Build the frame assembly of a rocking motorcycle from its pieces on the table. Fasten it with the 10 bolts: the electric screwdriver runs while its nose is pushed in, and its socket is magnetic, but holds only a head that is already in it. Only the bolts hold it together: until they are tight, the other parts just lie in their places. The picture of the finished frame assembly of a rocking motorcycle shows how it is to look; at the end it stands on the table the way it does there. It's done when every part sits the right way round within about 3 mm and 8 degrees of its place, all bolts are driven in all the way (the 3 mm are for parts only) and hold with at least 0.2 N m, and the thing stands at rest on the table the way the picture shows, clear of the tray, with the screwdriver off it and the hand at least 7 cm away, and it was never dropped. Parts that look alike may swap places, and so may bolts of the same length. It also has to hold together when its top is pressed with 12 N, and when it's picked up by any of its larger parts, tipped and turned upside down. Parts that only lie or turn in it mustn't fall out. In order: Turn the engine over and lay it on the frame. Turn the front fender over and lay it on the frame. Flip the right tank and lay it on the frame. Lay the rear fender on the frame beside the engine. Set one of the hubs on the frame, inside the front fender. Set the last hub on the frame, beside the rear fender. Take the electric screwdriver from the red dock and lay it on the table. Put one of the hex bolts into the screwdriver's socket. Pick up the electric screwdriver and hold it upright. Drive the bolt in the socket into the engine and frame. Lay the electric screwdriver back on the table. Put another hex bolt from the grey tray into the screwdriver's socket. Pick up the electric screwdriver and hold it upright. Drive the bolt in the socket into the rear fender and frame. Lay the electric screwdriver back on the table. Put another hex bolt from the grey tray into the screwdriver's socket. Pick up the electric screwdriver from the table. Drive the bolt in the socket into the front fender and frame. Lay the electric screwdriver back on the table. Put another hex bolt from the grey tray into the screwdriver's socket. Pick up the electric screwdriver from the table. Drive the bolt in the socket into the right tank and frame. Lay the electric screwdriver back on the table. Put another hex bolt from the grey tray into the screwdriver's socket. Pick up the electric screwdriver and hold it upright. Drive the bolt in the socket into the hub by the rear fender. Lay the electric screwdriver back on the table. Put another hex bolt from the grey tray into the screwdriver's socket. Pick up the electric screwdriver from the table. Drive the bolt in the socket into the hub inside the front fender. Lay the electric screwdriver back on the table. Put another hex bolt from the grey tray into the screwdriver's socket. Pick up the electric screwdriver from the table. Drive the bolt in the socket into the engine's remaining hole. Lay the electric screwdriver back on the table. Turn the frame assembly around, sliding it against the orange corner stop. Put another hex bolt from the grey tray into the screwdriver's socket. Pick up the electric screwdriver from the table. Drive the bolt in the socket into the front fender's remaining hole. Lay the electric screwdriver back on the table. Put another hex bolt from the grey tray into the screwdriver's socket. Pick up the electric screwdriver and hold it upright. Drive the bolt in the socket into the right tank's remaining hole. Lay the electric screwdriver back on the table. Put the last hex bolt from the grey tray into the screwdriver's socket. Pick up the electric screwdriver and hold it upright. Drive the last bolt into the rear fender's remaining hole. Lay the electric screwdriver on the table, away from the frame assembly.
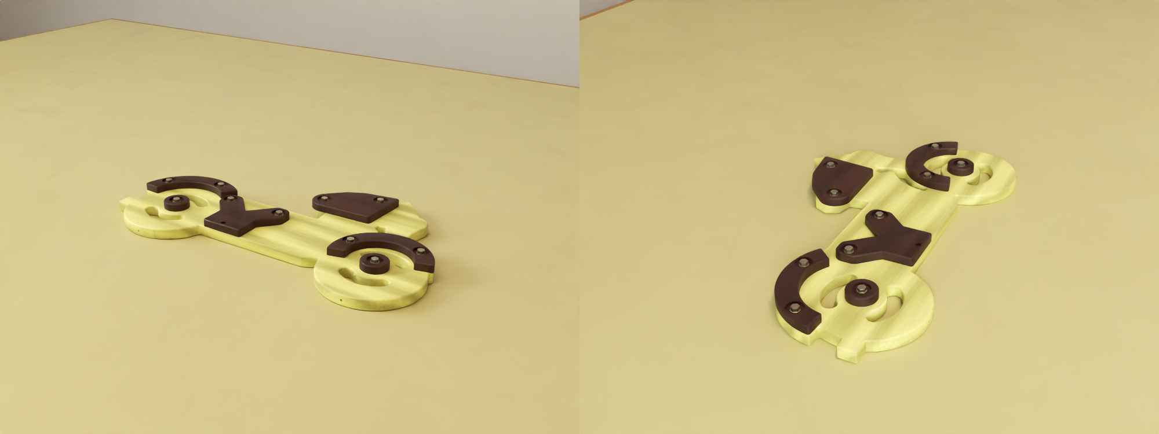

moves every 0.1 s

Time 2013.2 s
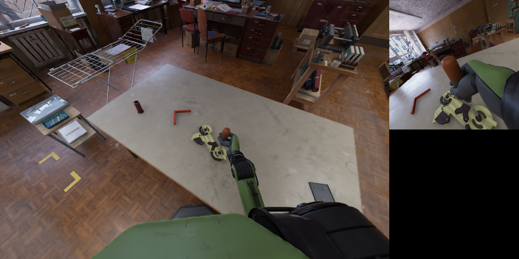C554 R535640341438549561567493574002t516547622i524564624m507562624r490545558e561630222 E495554

hold
hold
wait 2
R500502500
R500505500
R500505499
